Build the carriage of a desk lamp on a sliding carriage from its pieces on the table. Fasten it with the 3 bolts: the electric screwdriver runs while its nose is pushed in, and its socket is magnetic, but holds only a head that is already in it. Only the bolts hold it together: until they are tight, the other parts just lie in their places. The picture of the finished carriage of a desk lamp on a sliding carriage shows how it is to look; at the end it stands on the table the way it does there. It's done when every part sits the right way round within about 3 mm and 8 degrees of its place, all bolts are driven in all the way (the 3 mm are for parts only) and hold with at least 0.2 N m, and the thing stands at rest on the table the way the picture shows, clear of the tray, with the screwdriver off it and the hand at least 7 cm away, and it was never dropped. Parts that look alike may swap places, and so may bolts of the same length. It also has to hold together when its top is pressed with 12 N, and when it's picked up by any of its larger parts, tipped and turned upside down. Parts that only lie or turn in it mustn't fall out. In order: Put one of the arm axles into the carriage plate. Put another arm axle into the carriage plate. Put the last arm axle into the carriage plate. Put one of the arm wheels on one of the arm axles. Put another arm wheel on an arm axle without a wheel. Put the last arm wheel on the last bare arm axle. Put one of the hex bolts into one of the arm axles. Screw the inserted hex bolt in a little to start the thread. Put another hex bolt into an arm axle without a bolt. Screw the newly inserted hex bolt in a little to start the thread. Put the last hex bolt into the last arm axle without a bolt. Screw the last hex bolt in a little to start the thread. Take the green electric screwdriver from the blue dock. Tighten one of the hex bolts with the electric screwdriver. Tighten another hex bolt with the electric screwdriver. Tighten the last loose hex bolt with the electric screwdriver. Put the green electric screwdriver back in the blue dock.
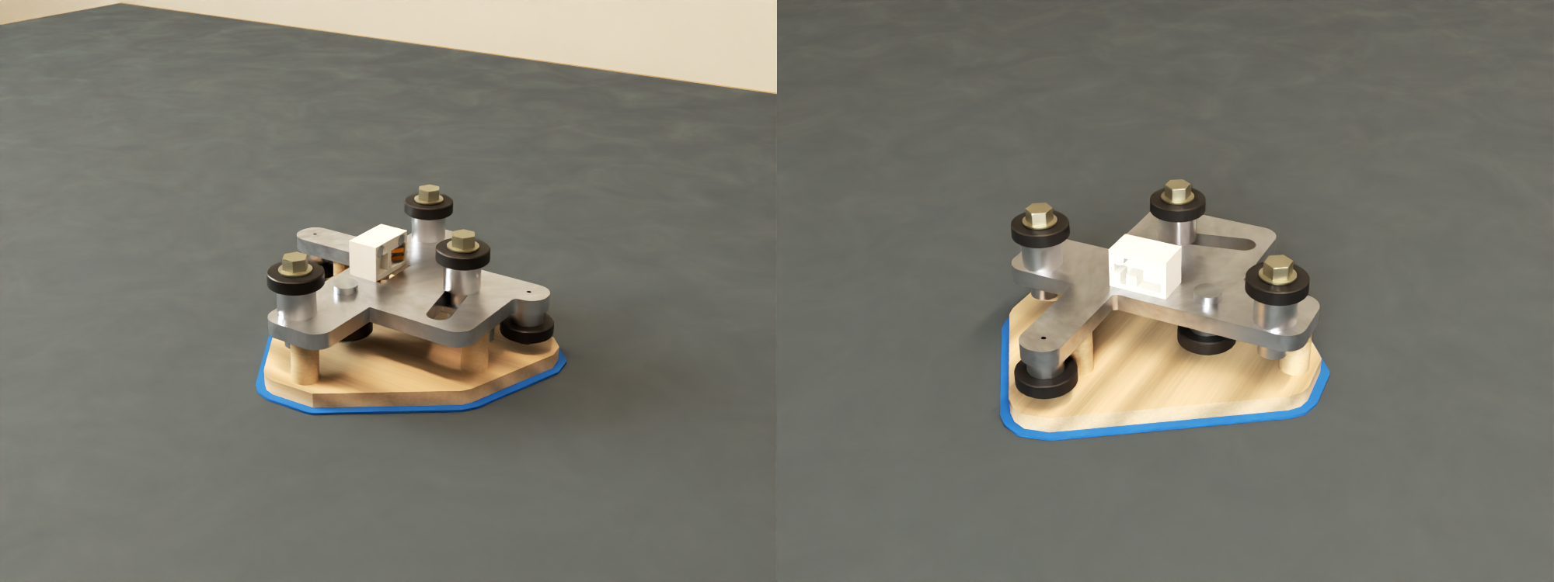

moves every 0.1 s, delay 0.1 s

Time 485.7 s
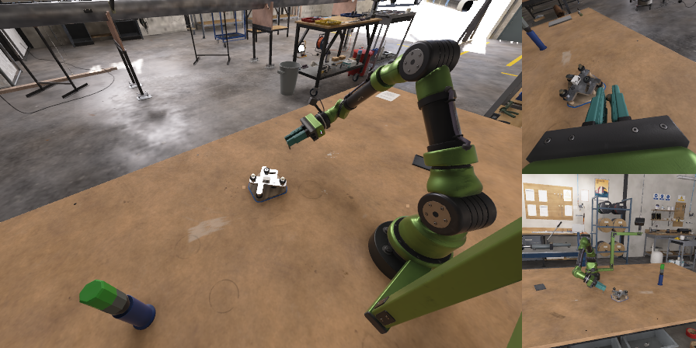C544 R523606407415544473470500595013e588527367

R454500502496488510500
R466502501497492507500
R479503501499495505500
R491502501
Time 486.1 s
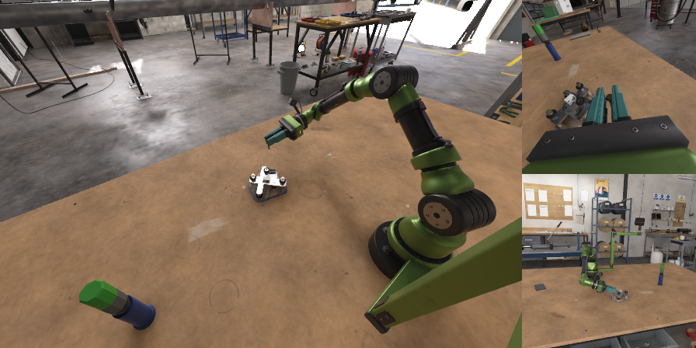C544 R506606407415531457455500589013e581540375

hold
hold
hold
hold
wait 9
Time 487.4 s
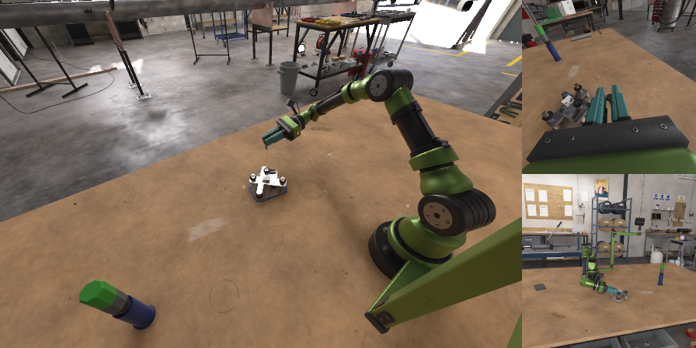C544 R505607408415530457454499589013e580543377

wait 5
R500500496500500499500
R499501487501500497500
R499501479502500496500
R499500474502500495500
R499500473502500495500
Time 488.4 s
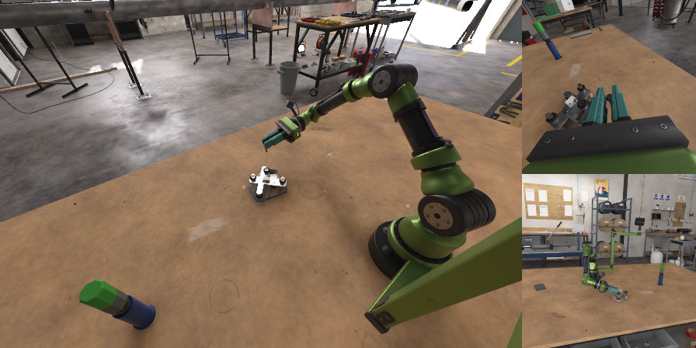C544 R504607403416533457454500589013e579538374

R498501472503499494500
R498501472503499494500
R498501472502500495500
R499502475502500495500
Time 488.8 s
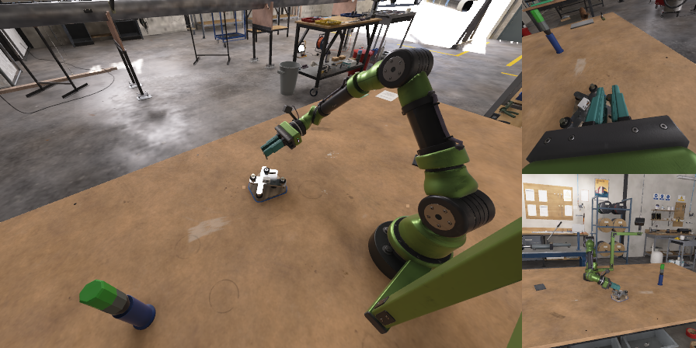C544 R504607391419542459454500589013e578529366

R499503481502500496500
R500504488
R500505495
R500505499
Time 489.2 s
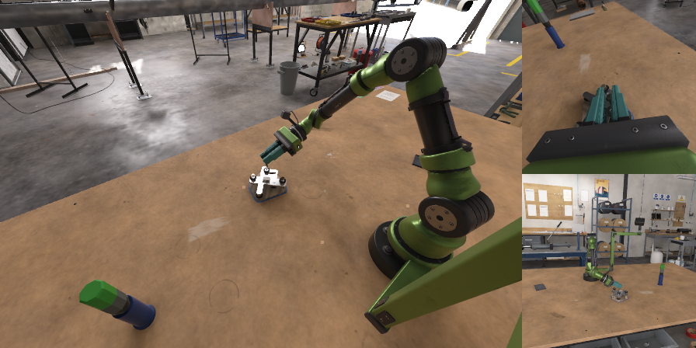C544 R504609382421547460455500589013e577524361

R500505500
R500504500
R500503500499500501500
hold
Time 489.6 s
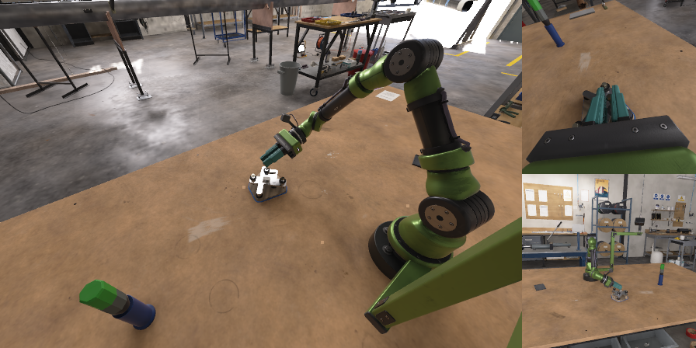C544 R504611382421547460454500589013e577525362

R500500500499500502500
hold
R500500500499500502500
hold
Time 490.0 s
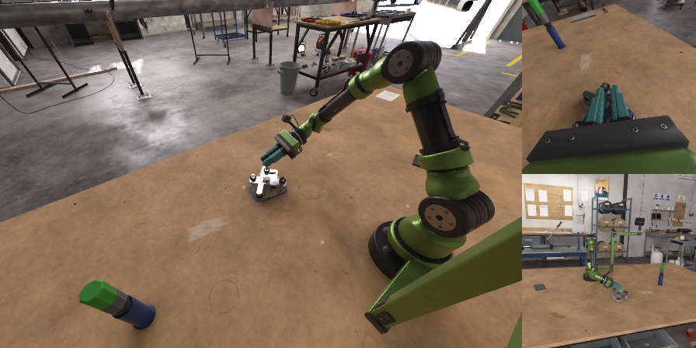C544 R504611382420545459454500589013e577526363

R499500500499500502500
hold
R500500500500500501500
R501500500499500503500
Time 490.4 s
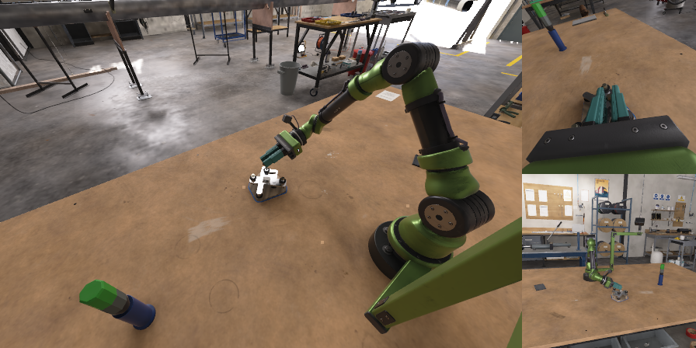C544 R504611382419542459454500589013e577527364

R502499501496500507500
R504499502494500512500
R506499503493500516500
R506500503492500516500
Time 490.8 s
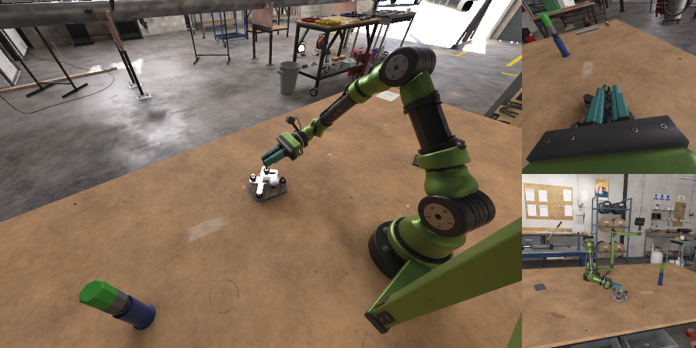C544 R504610382416532457454500589013e580531368

R504501502494500511500
R502502501498500505500
R501502500500500501500
hold
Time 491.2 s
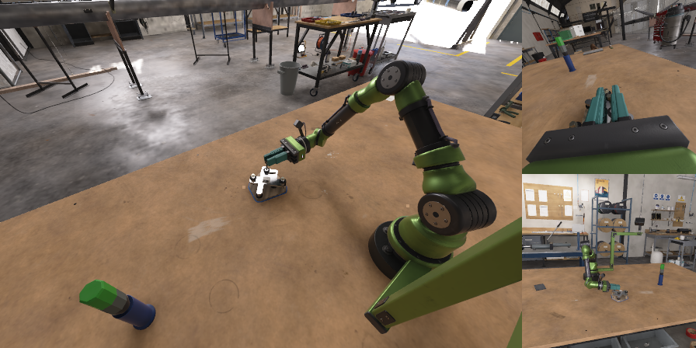C544 R506610383412512455454500589013e584538375

hold
hold
hold
hold
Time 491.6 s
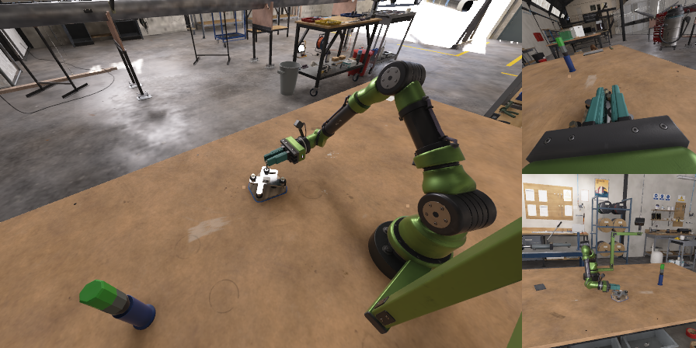C544 R506610383412512455454500589013e584538375

hold
R500500500
R500496500
R499494499502500497500
R498495498504500493500
